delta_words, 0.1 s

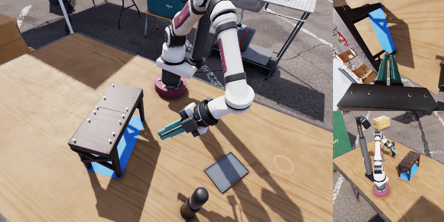R 19 443 285, -68 73 4, 58 57 -58, 6. Camera 619, 5 76 65, 100 -7 0

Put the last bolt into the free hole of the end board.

R left 21 up 15 away 20 tipaway 13 ccw 11 tipleft 5 close 2
